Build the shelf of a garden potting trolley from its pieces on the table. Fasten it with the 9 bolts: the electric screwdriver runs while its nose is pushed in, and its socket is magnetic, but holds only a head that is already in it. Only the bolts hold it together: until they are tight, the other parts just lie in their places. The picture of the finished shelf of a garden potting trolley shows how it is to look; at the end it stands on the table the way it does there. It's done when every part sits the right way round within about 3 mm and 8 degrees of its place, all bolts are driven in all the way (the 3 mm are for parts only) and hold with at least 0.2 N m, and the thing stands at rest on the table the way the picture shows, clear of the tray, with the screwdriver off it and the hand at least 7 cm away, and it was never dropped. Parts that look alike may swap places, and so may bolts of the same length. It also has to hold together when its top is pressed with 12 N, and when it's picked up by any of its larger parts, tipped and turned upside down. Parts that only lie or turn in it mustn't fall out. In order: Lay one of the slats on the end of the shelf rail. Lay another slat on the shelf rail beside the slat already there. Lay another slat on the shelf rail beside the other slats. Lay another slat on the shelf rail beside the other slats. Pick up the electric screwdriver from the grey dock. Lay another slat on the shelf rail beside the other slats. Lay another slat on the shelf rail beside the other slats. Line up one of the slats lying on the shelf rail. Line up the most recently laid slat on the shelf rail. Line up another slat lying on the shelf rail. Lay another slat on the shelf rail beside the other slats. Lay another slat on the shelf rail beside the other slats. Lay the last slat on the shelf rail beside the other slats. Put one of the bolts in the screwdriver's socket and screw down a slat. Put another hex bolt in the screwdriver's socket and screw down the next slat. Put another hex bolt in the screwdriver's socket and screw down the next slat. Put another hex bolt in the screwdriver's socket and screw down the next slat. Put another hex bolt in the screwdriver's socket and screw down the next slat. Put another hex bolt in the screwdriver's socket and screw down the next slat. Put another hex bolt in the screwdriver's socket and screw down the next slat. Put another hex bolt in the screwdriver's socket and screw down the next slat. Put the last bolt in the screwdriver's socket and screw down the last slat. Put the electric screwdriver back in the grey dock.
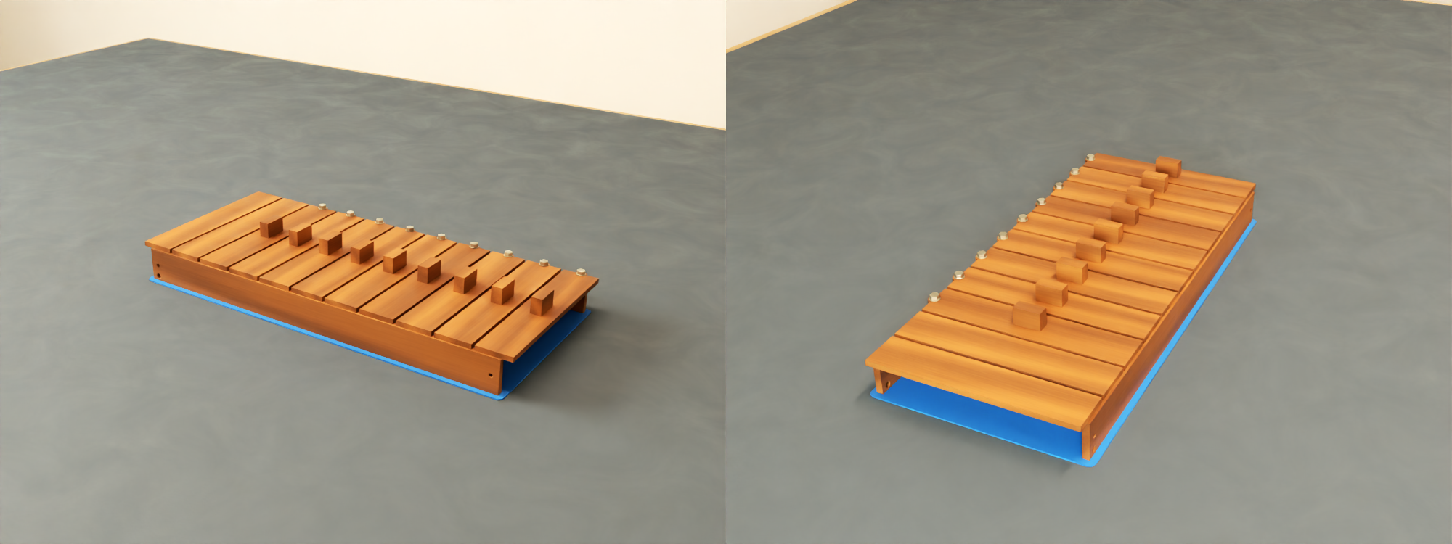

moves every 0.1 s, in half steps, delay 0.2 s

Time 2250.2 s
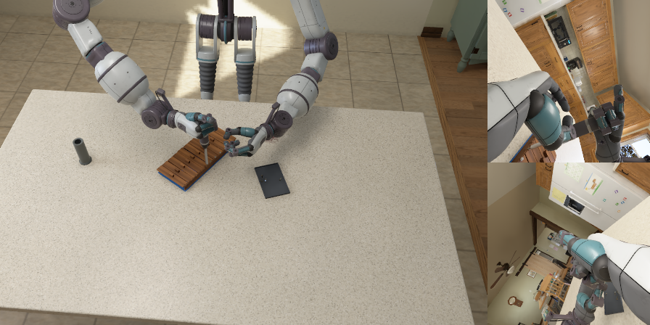C550 R481774528596491525526501403000t585617598i532544580m507543572e353713595 L480795521402484494495494600001t524457634i527426636m509446593e582792652

hold
hold
hold
hold
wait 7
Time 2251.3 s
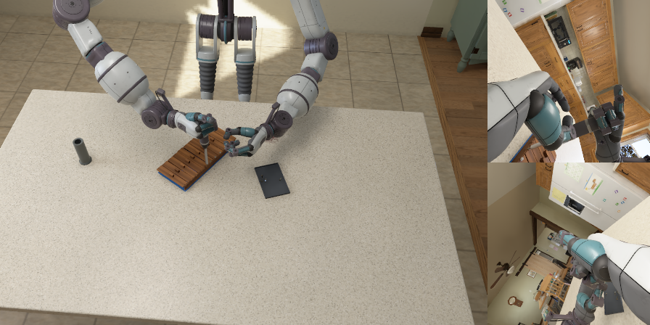C550 R481774528596491525526501403000t585617598i532544580m507543572e353713595 L480795521402484494495494600001t524457634i527426636m509446593e582792652

hold
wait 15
R498500500
R494500501
R492502501
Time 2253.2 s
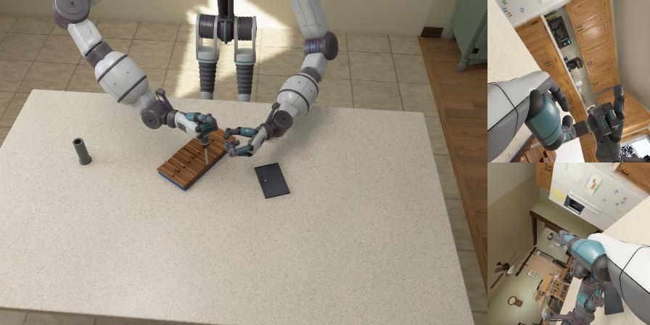C550 R481774528596491525526501403000t585617598i532544580m507543572e353713595 L480795521402484494495494600001t524457634i527426636m509446593e582792652

R492502499
R494502499
hold
R500500500
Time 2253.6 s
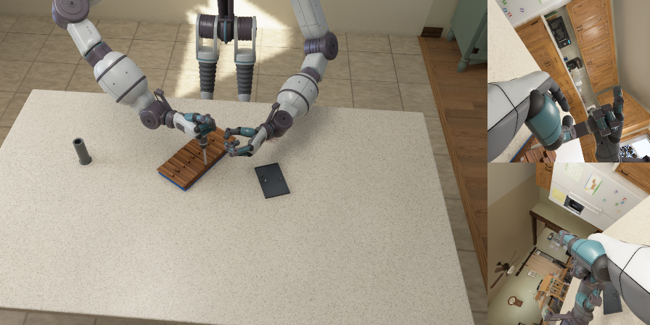C550 R480774528596491525526501403000t585617598i532544580m507543572e353713595 L480795521402484494495494600001t524457634i527426636m509446593e582792652

R500500500
R500502500
hold
R500502502
hold
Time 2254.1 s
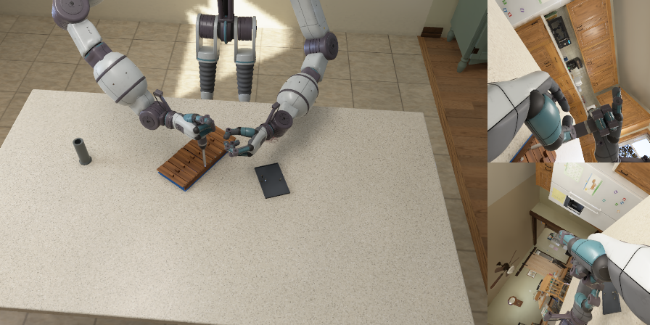C550 R479775528596491525526501403000t585617598i532544580m507543572e353713595 L480795521402484494495494600001t524457634i527426636m509446593e582792652

hold
hold
hold
hold
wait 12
